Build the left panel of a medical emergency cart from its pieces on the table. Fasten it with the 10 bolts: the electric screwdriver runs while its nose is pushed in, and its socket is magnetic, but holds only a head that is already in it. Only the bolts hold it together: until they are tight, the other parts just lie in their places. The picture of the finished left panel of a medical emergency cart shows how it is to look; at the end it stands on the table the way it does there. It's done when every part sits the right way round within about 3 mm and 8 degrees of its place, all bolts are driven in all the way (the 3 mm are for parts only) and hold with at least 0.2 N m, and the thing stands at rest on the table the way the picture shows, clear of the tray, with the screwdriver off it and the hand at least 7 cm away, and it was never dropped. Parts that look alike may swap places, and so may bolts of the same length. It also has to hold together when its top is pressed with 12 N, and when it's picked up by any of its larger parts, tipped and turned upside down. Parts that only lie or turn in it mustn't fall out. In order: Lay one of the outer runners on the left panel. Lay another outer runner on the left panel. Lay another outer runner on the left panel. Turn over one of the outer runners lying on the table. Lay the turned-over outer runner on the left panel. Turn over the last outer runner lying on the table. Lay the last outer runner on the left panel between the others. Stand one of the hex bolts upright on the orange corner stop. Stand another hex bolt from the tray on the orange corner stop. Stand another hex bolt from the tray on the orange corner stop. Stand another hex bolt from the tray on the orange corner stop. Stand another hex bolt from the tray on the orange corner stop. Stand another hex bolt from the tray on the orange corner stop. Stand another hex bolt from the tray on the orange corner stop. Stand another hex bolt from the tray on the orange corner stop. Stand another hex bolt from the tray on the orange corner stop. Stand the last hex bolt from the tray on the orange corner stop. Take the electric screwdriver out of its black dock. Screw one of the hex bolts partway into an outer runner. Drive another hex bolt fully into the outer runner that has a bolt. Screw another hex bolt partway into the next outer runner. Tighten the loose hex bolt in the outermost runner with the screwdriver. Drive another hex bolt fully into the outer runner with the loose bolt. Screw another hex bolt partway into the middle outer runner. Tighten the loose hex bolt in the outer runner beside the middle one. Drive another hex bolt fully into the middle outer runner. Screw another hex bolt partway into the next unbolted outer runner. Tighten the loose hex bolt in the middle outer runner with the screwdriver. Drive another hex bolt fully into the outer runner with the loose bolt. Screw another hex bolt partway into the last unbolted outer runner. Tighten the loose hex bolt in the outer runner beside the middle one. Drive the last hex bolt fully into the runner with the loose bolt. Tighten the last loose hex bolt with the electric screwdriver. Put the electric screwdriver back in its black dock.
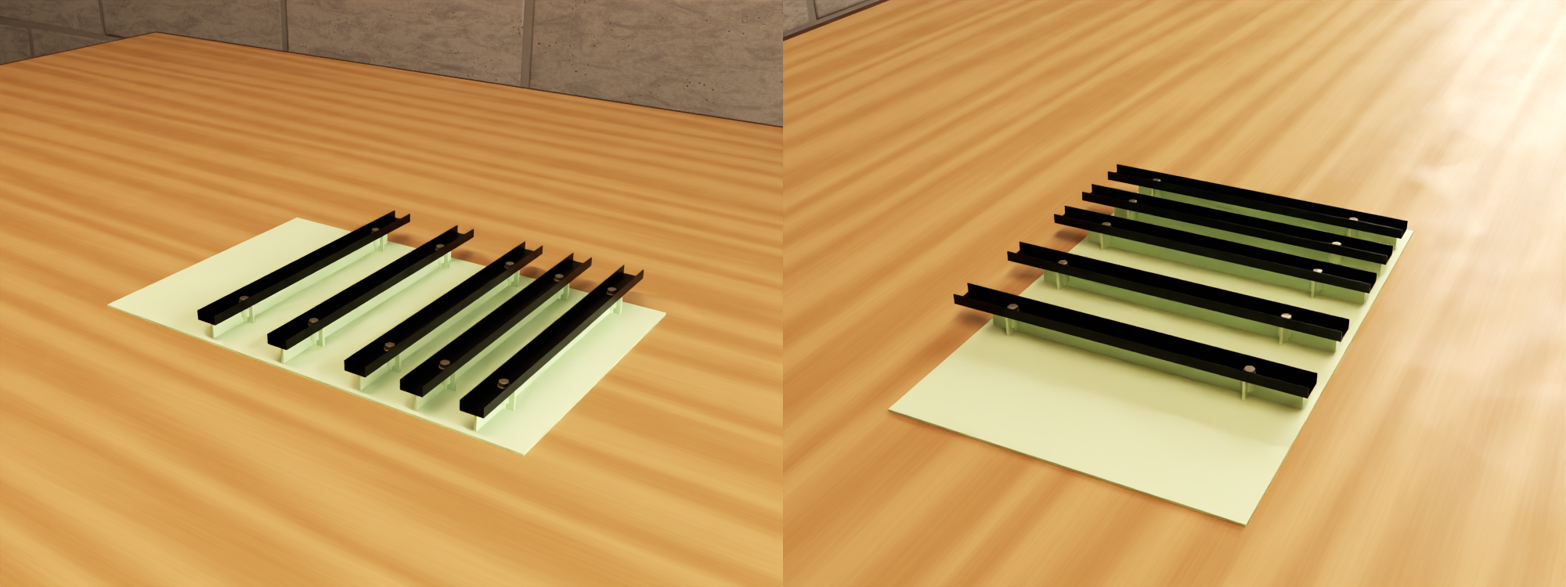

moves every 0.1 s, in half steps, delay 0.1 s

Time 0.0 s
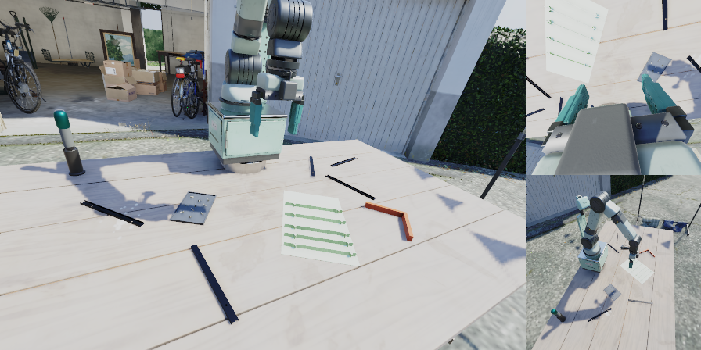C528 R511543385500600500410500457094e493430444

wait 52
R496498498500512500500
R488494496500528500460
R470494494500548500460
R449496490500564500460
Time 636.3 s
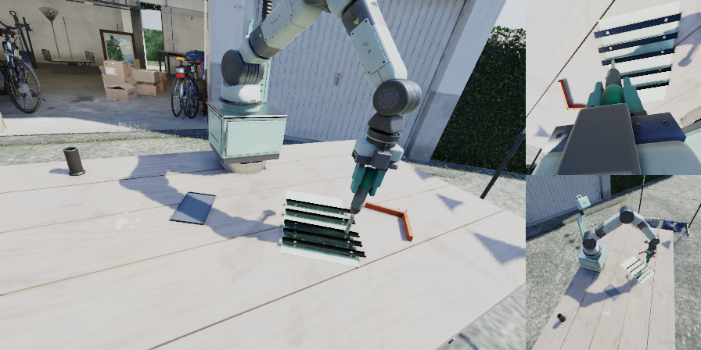C528 R571572375499600500401499515034e534460424

hold
hold
R498506499
hold
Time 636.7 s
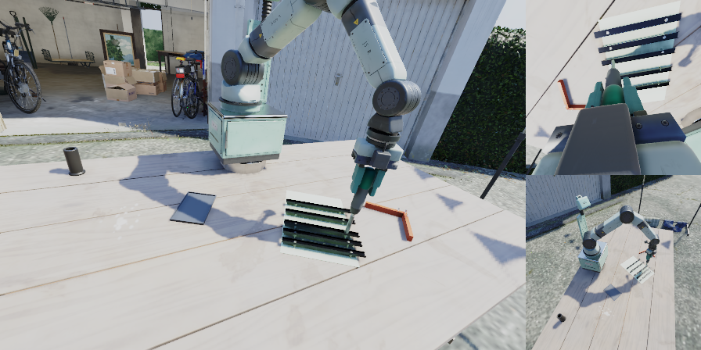C528 R571572375499600500401499514034e534460424

hold
R499508502
hold
hold
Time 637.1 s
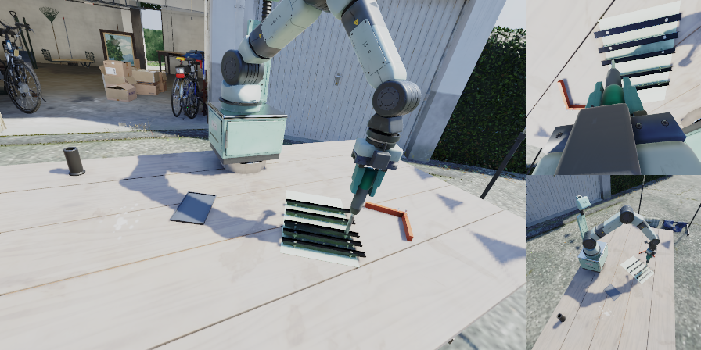C528 R571572375499600500401499515034e534460424

hold
hold
R500508500
hold
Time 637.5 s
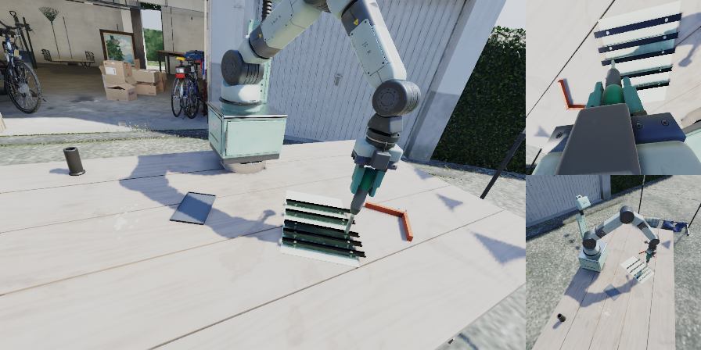C528 R571573375499600500401499515034e534460424

R499508502
hold
hold
hold
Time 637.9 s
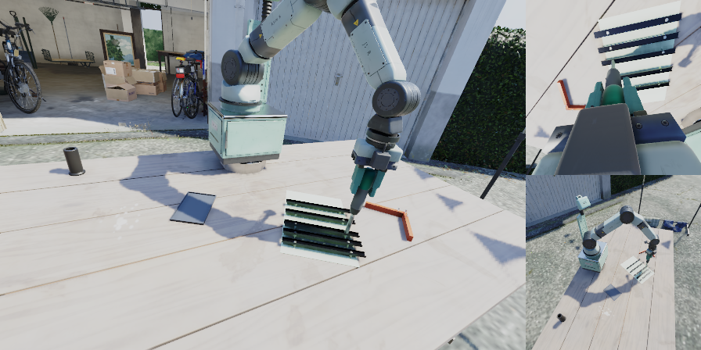C528 R571573375499600499401499515034e534461424

hold
R500508500
hold
hold
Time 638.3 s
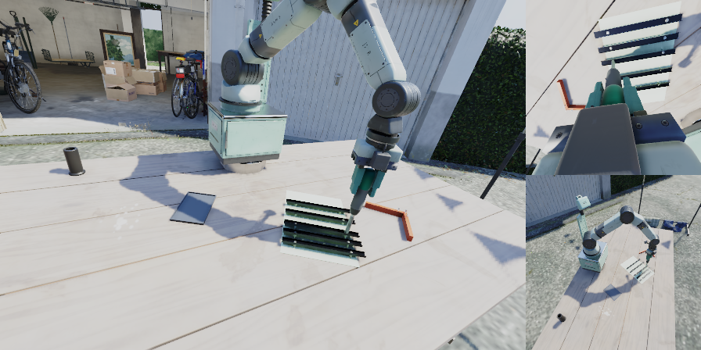C528 R571573375499600500401499514034e534461424

hold
hold
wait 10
R504504500500500504500
R512498499502500510500
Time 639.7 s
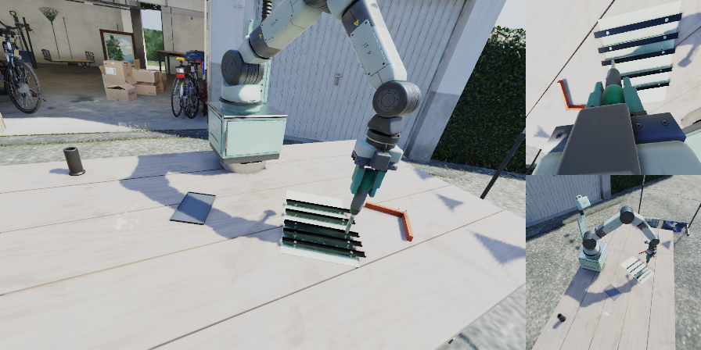C528 R571573375498600500401498515034e534461424

R518498500502500514500
R523502498503500517500
R529504496504500520500
R531504496504500522500
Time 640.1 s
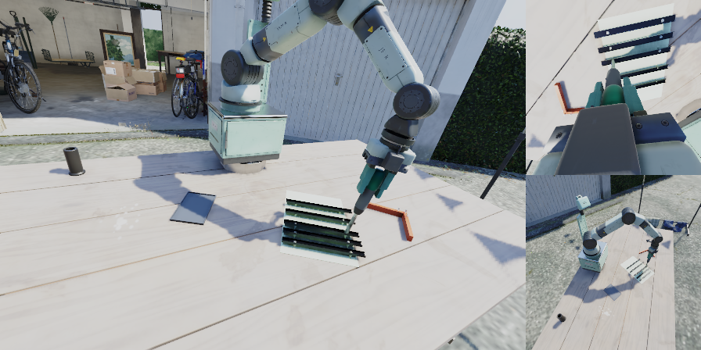C528 R576572374483599502402483514034e543469425

R532506494504500524500
R530508493504500524500
R528510494502500523500
R526510493501500521500
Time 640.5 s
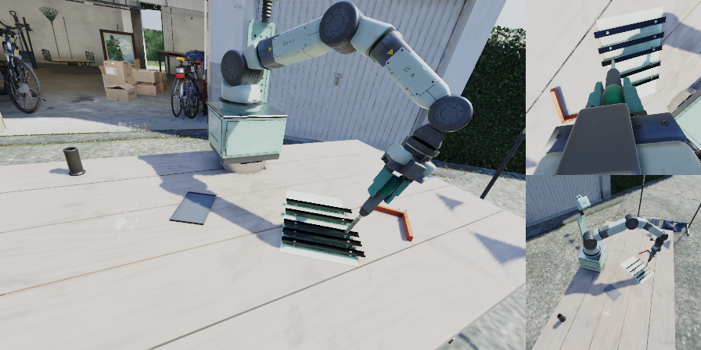C528 R582574373467594506407466514034e550482423

R521510493501500516500
R516510495501498512500
R511506496499498506500
R505500498
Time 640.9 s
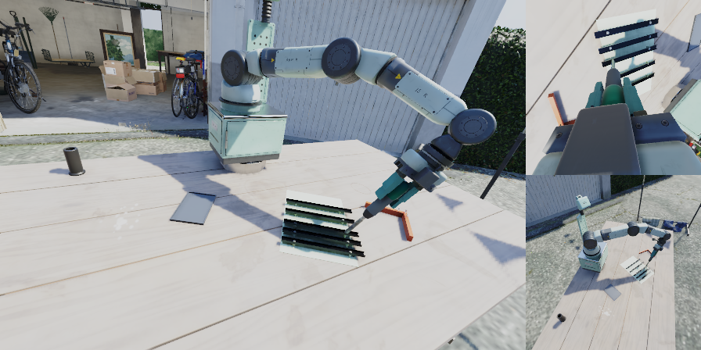C528 R586576372455589507412454512034e555500421

R502496496498500499500
R504494497
hold
hold
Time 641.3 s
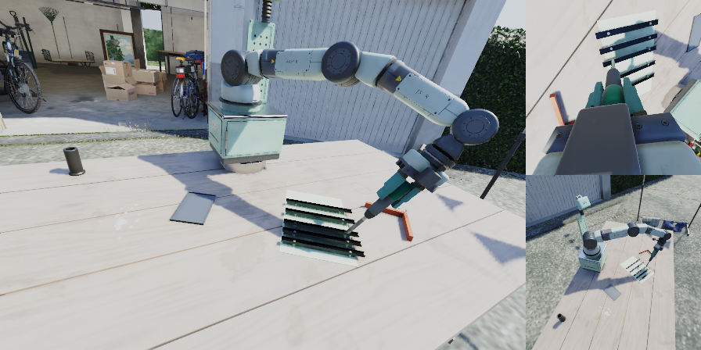C528 R587575372455589507412454513034e555502421

R500496500
hold
hold
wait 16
R502490501
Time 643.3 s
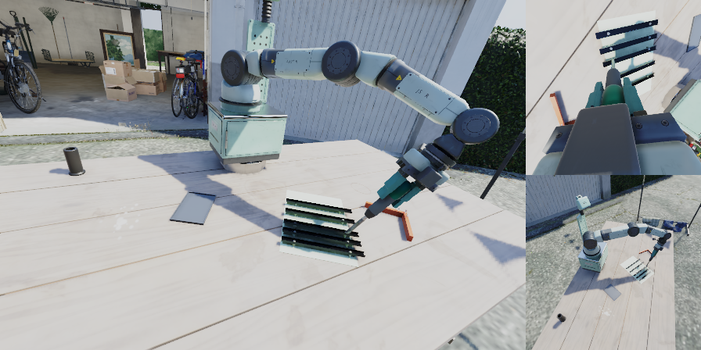C528 R587575372455589507412454513034e555502421

R504472502498502499500
R511456510495510493500
R521446521488520483500
R533448537485524477500
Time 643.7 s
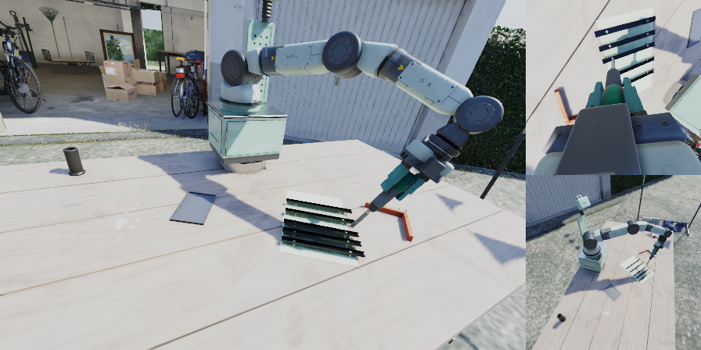C528 R588568373459591506411458519034e555497423

R547460548487524476500
R555476552490524479500
R557484555492524480500
R559488556492522480500
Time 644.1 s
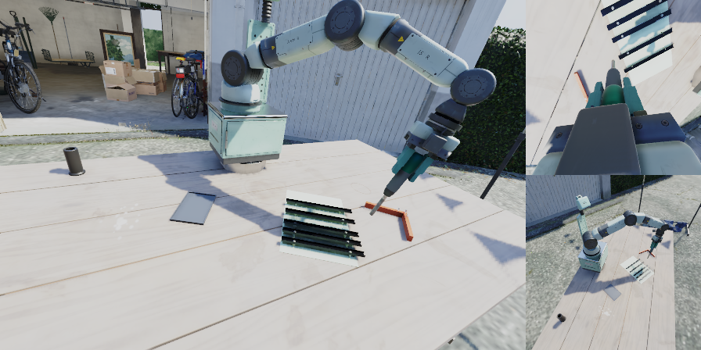C528 R599561384476597503411477539034e554479431

R561490557494522481500
R556496557495520484500
R551504555495518484500
R541508547496518485500
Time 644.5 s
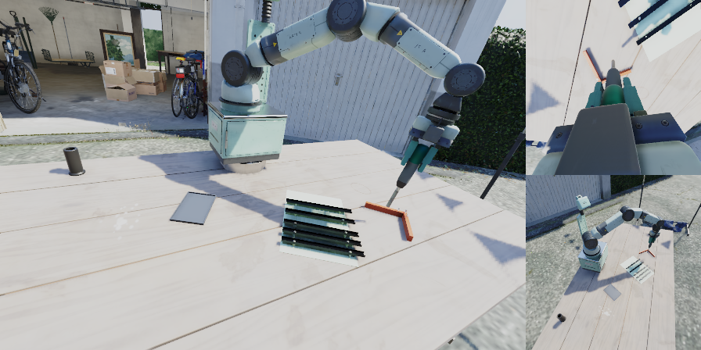C528 R612560396490599501416491554034e556473439

R532510538498516486500
R524512528498510490500
R514514516498504495500
R509516509
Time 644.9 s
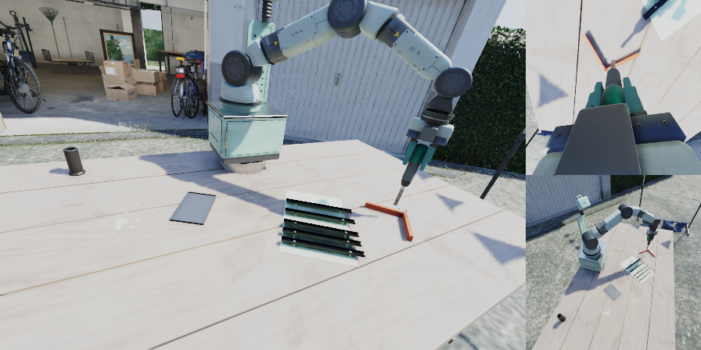C528 R618563404499600500421499562034e557471445

R504512502
R500508500
hold
R500500500
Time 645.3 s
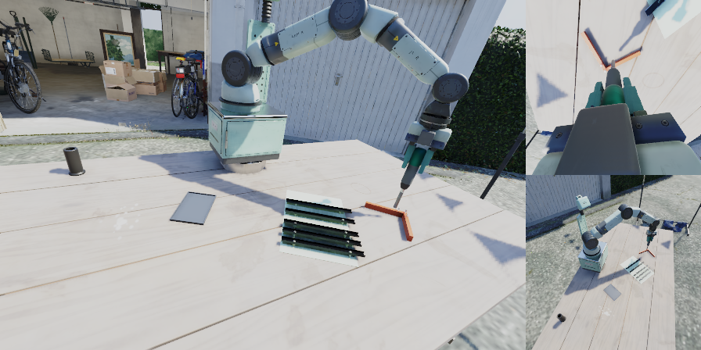C528 R619566404500600499422500562034e558472445

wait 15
R502500501
R509500504
R525504513
R537508521497500501500
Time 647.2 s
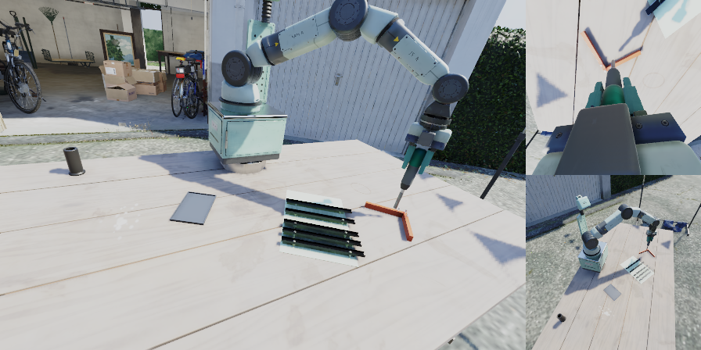C528 R621566405500600499422500562034e559474445

R529508519e513522504
R514502507
hold
hold
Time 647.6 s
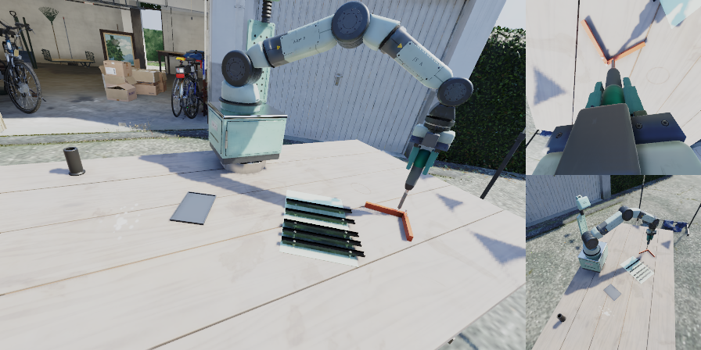C528 R626568408499600498422500562034e561477446

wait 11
R500500500
R500504500
R500506500
R500504500
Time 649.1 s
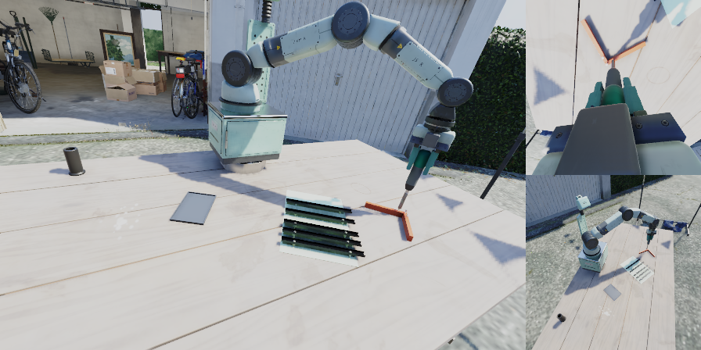C528 R626568408499600498422500562034e561478446

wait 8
R500502500
R500498500
R500494500
hold
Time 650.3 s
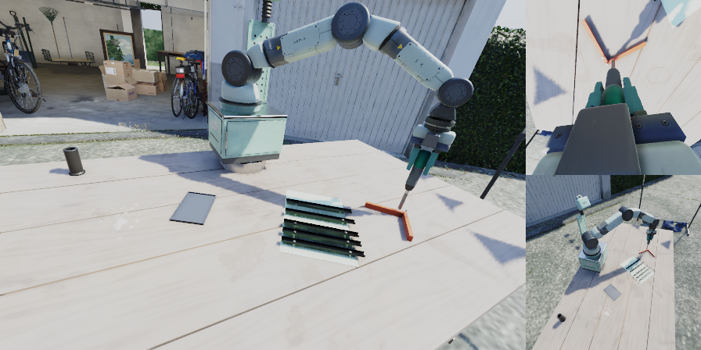C528 R626568408499600498422500562034e561478446

hold
hold
hold
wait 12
R498488499
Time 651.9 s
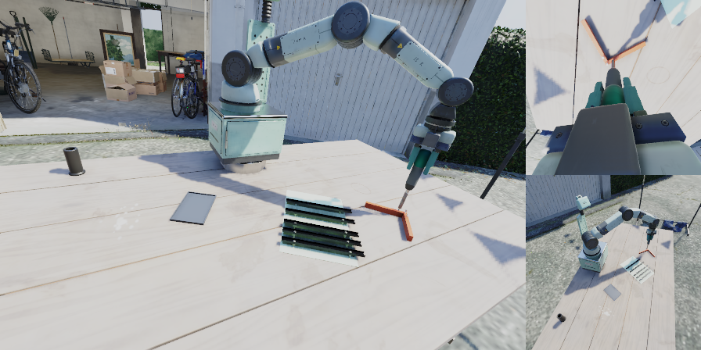C528 R626568408499600498422500562034e561477446

R498472499
R492462494500504500500
R485466490500506500500
R480476490503506499500
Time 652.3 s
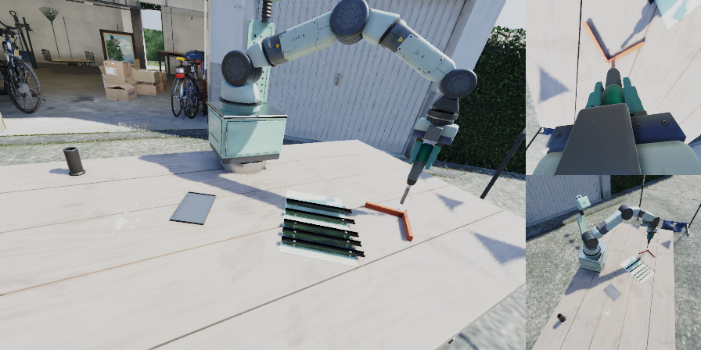C528 R624561407499600498423501564034e559473446

R482490491503504499500
R487502494
R494506499
R498506499
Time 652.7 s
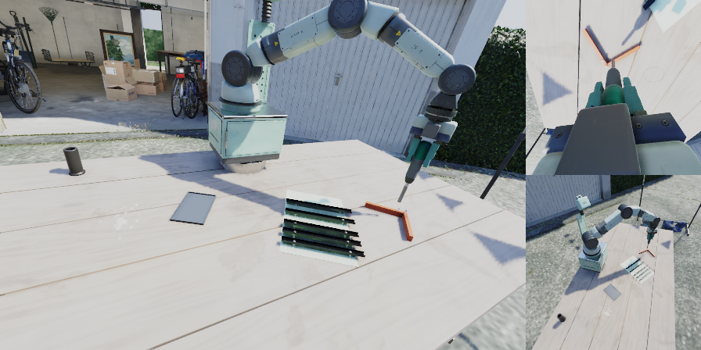C528 R621561405500600499424500565034e557471445

hold
R500500500
hold
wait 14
R504502502
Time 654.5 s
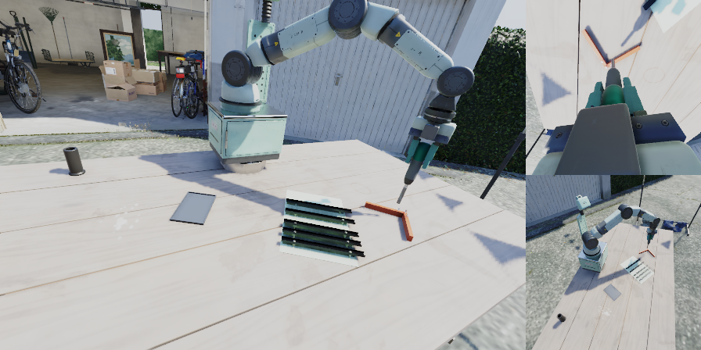C528 R621562405500600499424500565034e557471445

R515516505
R526530511502500501500e513536487
R524530510
R513514502
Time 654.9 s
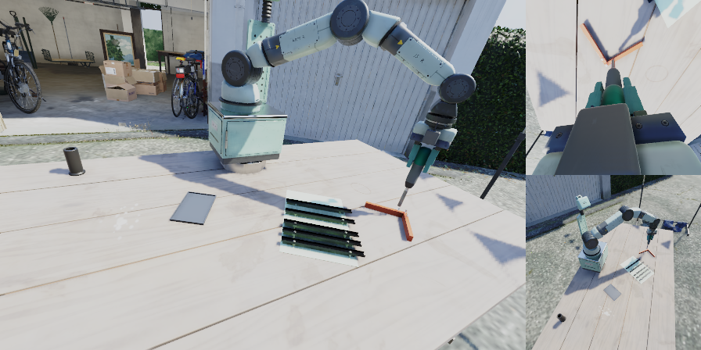C528 R625567407499600500424499565034e560478443

hold
hold
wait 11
R499498502
hold
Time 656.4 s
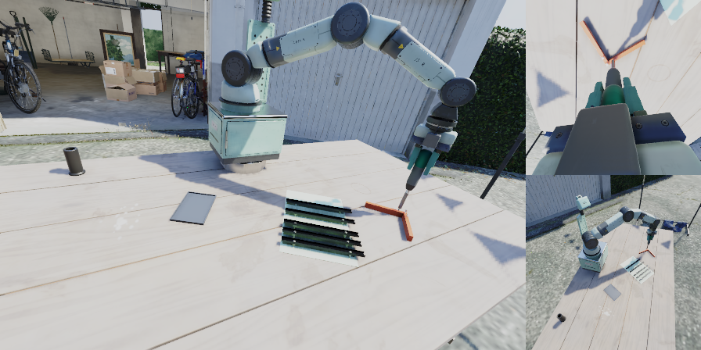C528 R626568407499600500424499565034e560478443

R497498501499500497500
R497498501
hold
hold
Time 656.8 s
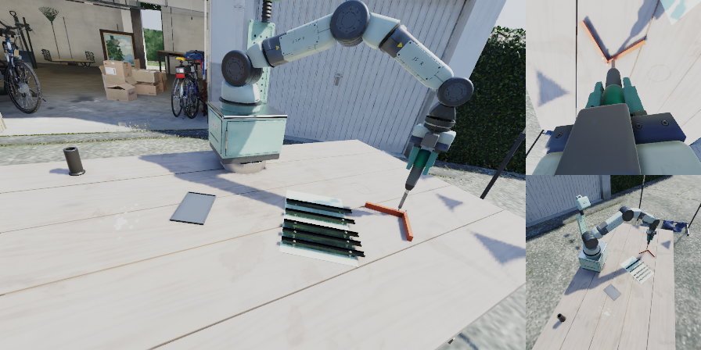C528 R625568407500600500424500565034e560477444

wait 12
R500502500
R500504500
hold
hold
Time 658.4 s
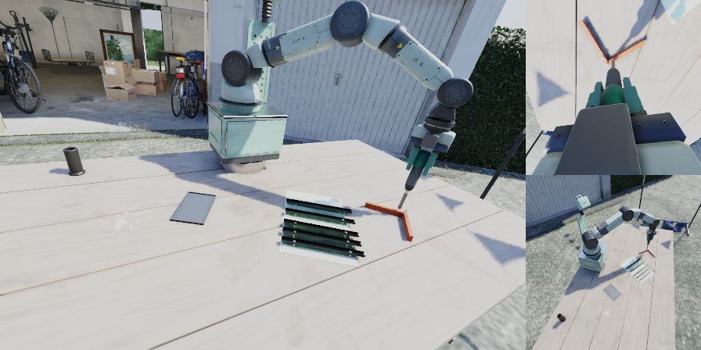C528 R625568407500600500424500565034e560477444

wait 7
R500498500
R500496500
R500494500
hold
hold
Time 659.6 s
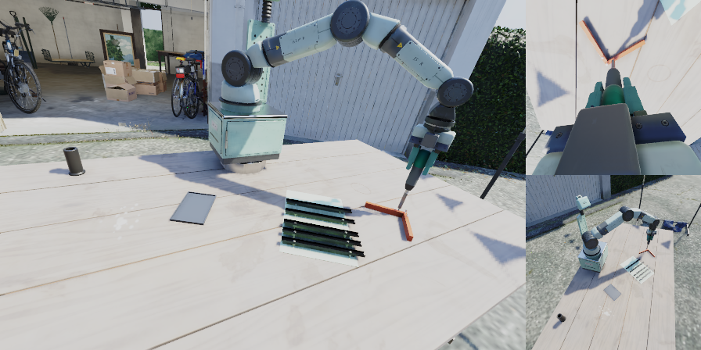C528 R625568407500600500424500565034e560477444

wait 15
R500494500
R500476500500498500500
R499456502500496500500
R496446504499490502500
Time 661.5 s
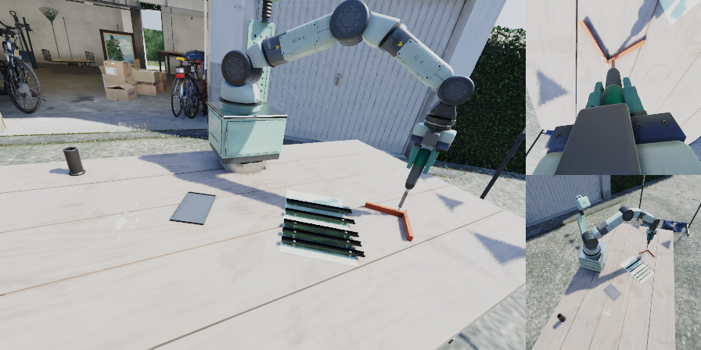C528 R625566407500600500424500565034e559476444

R489450504499486502500
R486464502500484500500
R487484500500484500500
R491500500500488500500
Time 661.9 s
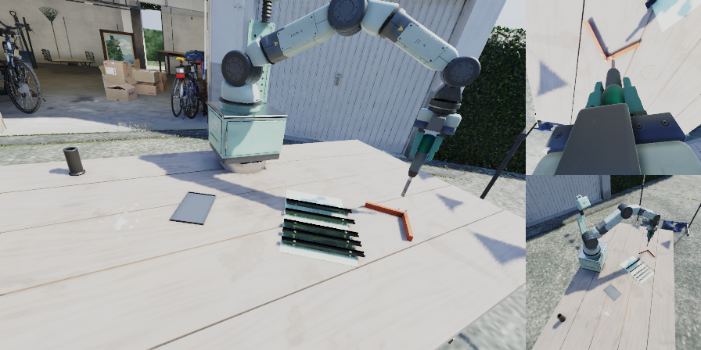C528 R623556408500600499417500556034e555469445

R496506498
R498506499
R500504500
hold
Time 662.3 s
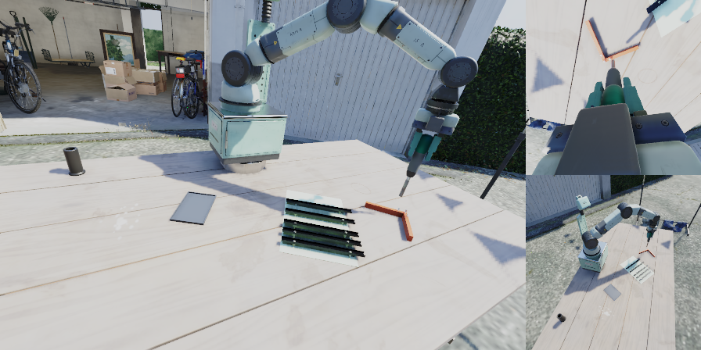C528 R622557408500600499415500553034e555469445

hold
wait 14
R502502501
R507516499
R516542499497500501500
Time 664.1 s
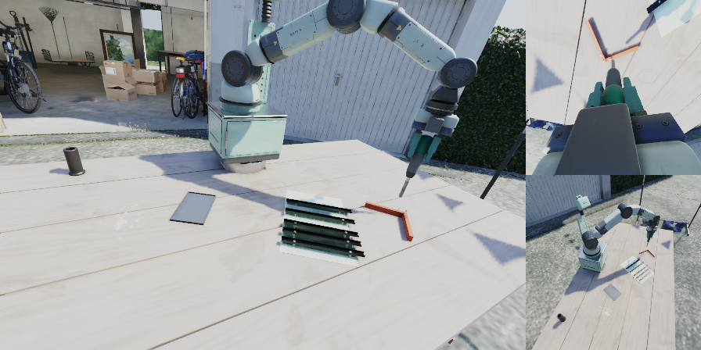C528 R622558408500600499415500553034e556470444

R520556501
R514544503
R504518500
hold
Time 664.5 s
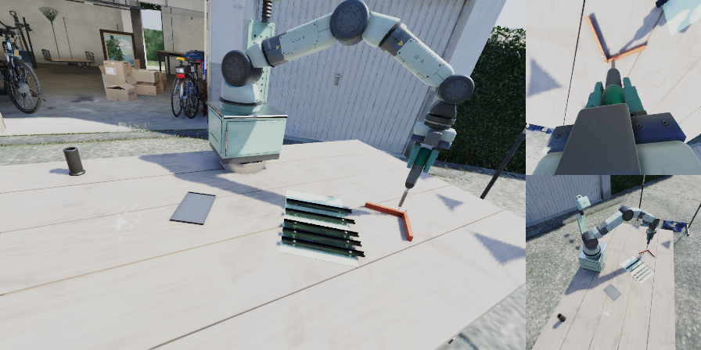C528 R625567408499600498415500553034e560476444

hold
hold
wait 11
R501498498
R500498496503500499500
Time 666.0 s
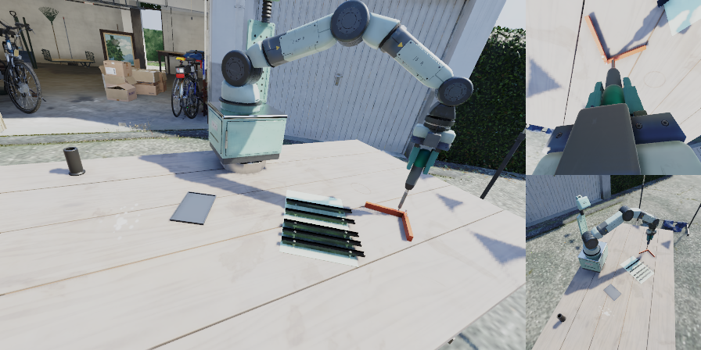C528 R626568408500600498415501553034e560477444

hold
hold
hold
hold
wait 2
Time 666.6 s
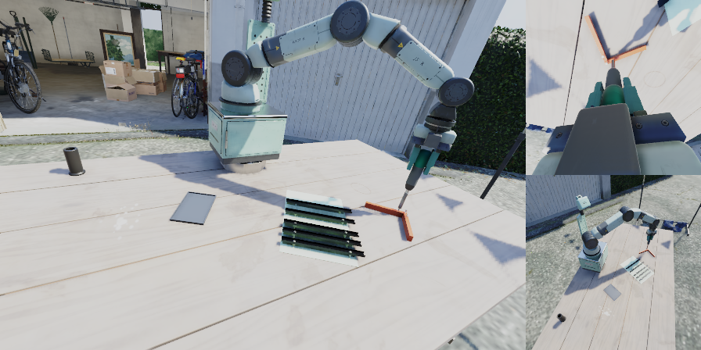C528 R625568407500600499415500553034e559477443

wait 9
R500500500
R500502500
R500502500
hold
R500500500
